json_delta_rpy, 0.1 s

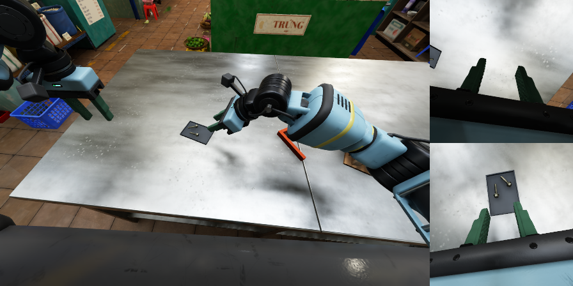R 546 20 95, 27 62 -73, 94 -35 5, 40. L 489 333 171, 1 0 -100, -1 100 0, 49. Base. Camera 212 3 456, 57 3 -82, 5 -100 0

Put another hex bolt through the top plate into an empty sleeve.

{"right": {"position": {"x": 3.6, "y": 16.9, "z": -7.1}, "rotation": {"roll": 0.5, "pitch": 0.1, "yaw": -0.7}}}
